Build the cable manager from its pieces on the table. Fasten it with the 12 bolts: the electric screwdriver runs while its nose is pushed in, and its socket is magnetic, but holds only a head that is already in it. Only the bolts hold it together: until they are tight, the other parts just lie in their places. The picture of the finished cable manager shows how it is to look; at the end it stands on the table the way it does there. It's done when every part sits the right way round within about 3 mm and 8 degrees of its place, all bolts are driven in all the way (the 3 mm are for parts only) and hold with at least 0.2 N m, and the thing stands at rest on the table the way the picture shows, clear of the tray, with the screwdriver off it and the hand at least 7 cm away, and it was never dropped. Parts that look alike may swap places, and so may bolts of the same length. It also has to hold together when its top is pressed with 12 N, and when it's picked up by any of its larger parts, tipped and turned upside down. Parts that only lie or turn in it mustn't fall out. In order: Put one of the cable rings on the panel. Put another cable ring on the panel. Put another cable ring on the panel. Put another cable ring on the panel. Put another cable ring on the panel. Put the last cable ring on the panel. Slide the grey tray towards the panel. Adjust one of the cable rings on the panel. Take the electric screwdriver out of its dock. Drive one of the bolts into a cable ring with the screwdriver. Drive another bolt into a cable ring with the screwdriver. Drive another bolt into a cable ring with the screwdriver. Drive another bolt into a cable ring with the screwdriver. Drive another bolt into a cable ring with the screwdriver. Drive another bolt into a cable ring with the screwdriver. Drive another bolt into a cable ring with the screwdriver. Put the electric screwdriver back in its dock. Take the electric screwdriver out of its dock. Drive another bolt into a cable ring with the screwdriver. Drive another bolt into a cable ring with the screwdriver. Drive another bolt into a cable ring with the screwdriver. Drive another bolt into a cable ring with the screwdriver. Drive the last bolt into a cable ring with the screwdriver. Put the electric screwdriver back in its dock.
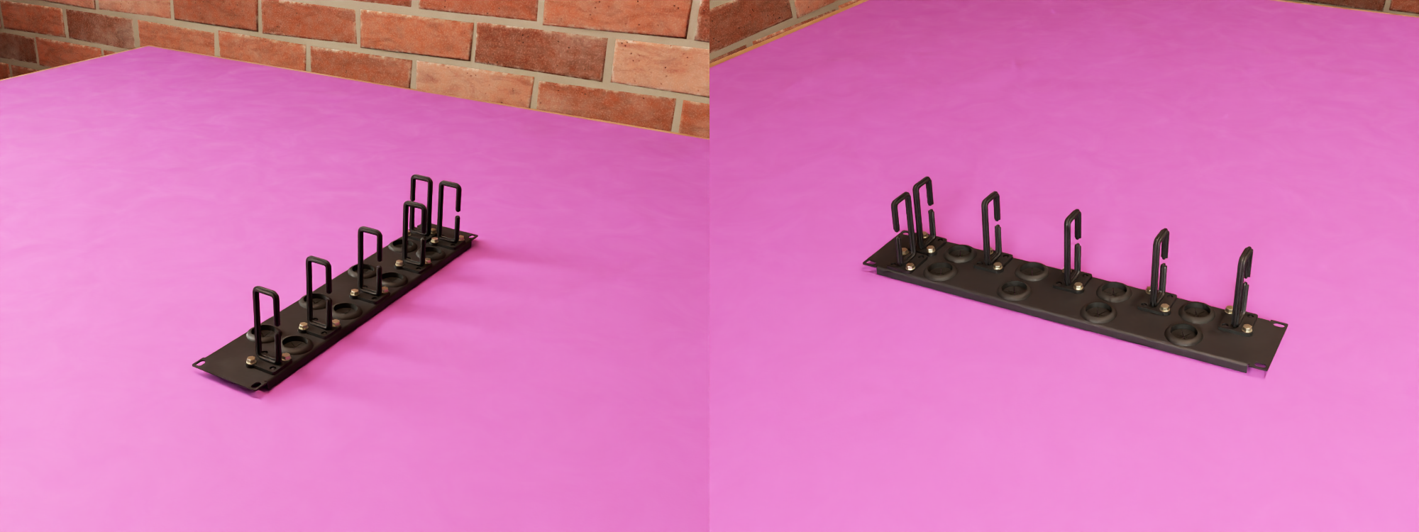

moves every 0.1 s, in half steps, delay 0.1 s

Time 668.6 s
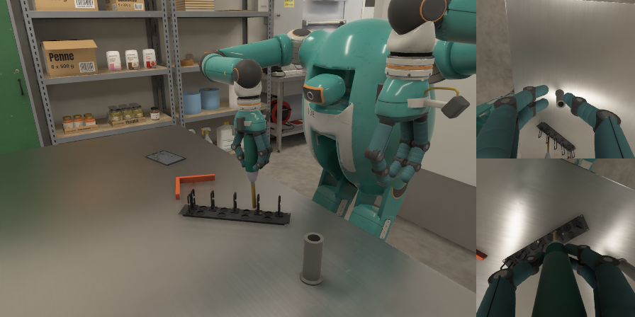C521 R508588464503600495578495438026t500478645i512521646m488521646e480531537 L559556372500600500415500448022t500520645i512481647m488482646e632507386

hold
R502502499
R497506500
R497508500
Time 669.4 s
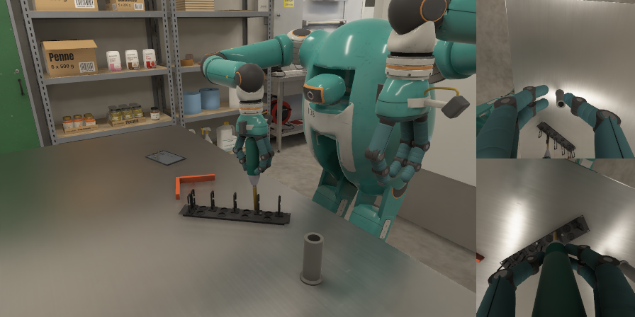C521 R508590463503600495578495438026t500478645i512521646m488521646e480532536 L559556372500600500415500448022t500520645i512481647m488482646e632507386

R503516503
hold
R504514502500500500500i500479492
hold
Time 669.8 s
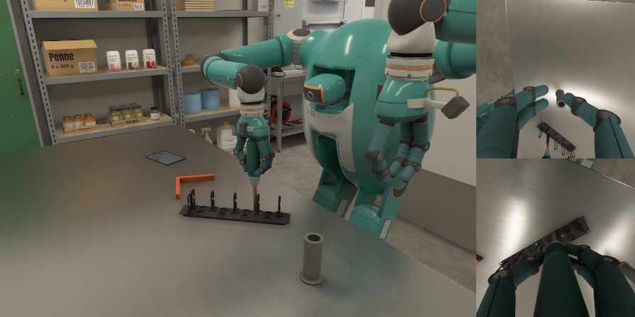C521 R509591463502600495579495438026t500478645i512521646m488521646e481533536 L559556372500600500415500448022t500520645i512481647m488482646e632507386

hold
hold
hold
hold
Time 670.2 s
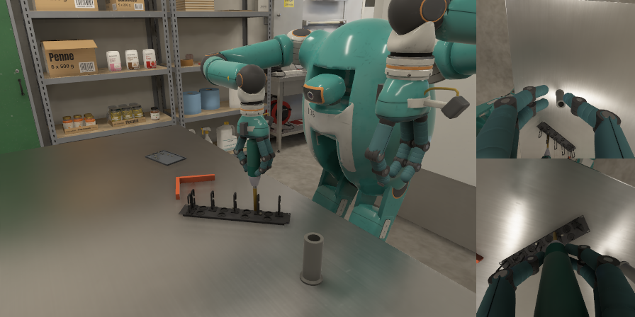C521 R509591463502600495578495438026t500478645i512521646m488521646e481533536 L559556372500600500415500448022t500520645i512481647m488482646e632507386

hold
R498506501
R497502503
R494498502499500496500
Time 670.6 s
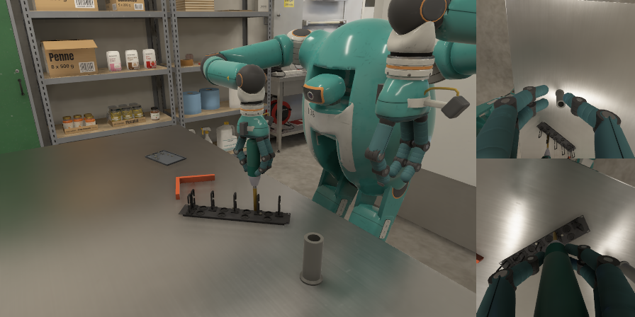C521 R508590463502600495578495438026t500478645i512521646m488521646e480532536 L559556372500600500415500448022t500520645i512481647m488482646e632507386

R488496505500500490500i500478492
R477498506497502484500
R472502507495500478500
R468504508494500474500
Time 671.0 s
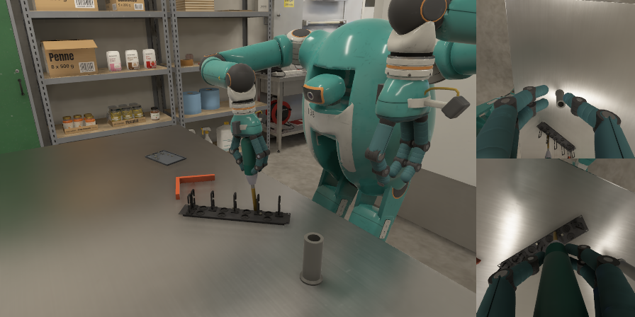C521 R505590464511599494577487438026t500478645i512522646m488521646e479533539 L559556372500600500415500448022t500520645i512481647m488482646e632507386

R466504510494500474500
R465506508494500474500
R471506506495500475500
R480504504496500483500
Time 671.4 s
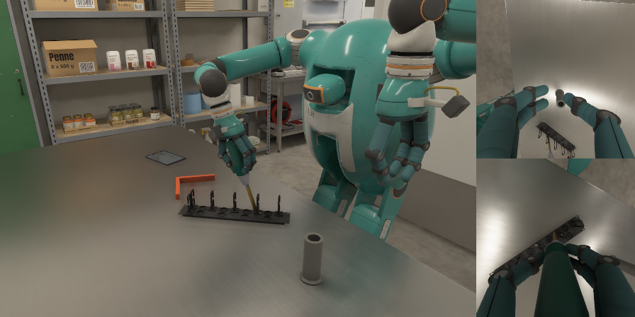C521 R499591465530595490573470439026t500478645i512521646m488521646e478538546 L559555372500600500415500448022t500520645i512481647m488482646e632507386

R486502501497500490500
R490496500499500496500
R491492502
R490490503
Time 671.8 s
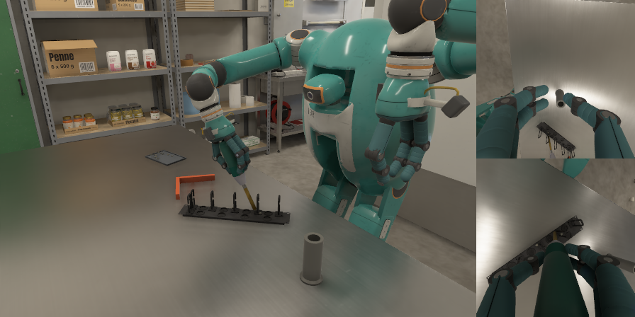C521 R496591466537592488571464439026t500478645i512521646m488521646e478540548 L559555372500600500415500448022t500520645i512481647m488482646e632507386

R488490505
R491494502
R494496499
R497498500
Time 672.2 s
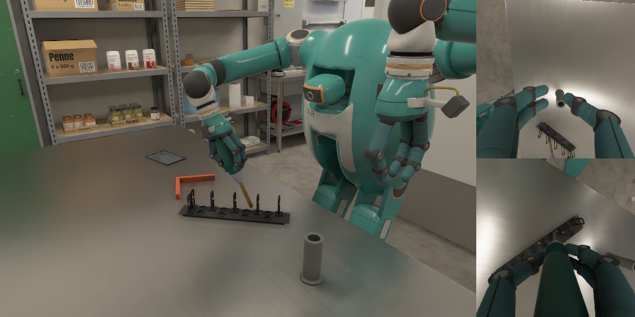C521 R494590466537592488571464439026t500478645i512521646m488521646e478539548 L559556372500600500415500448022t500520645i512481647m488482646e632507386

hold
hold
hold
hold
hold
hold
hold
Rm500478491
hold
hold
hold
hold
hold
hold
hold
hold
hold
hold
hold
hold
hold
hold
hold
hold
hold
hold
hold
hold
hold
hold
hold
hold
hold
hold
hold
hold
hold
hold
hold
hold
hold
hold
hold
hold
hold
hold
hold
hold
hold
Ri500478491
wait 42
R500496500
R504490499501500504500
